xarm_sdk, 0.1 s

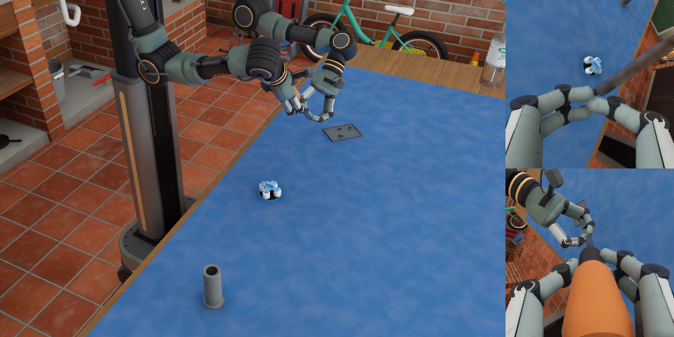R 473 -55 288, 3 67 -74, 60 -61 -52, 22, tips 0 -19 145, 12 20 146, -12 19 146. L 474 45 175, -6 -70 -71, -67 -50 55, 0, tips 0 6 129, 12 -5 131, -12 -6 129. Base. Camera 958 -1062 924, -41 68 -61, 85 53 1
right.set_servo_cartesian([473.4, -55.0, 288.0, -145.2, -24.9, 28.5])
right.set_gripper_position(145)
right.move_thumb(0.0, -19.3, 145.0)
right.move_index(11.5, 19.9, 146.3)
right.move_middle(-11.5, 18.6, 146.1)
left.set_servo_cartesian([474.2, 45.4, 175.3, 142.2, -26.3, -34.4])
left.set_gripper_position(0)
left.move_thumb(0.0, 5.5, 129.5)
left.move_index(11.5, -4.9, 130.7)
left.move_middle(-11.5, -5.5, 129.3)
base.move(0.0, 0.0, 0.0)

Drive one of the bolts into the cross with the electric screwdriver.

right.set_servo_cartesian([473.3, -54.9, 288.5, -145.3, -24.9, 28.6])
right.set_gripper_position(47)
right.move_thumb(0.0, 2.7, 135.0)
right.move_index(11.5, -2.0, 137.2)
right.move_middle(-11.5, -0.2, 138.2)
left.set_servo_cartesian([473.0, 45.1, 174.5, 142.2, -26.3, -34.4])
left.set_gripper_position(2)
left.move_thumb(0.0, 3.8, 127.8)
left.move_index(11.5, -0.8, 128.7)
left.move_middle(-11.5, -5.8, 129.4)
base.move(0.0, 0.2, 0.0)
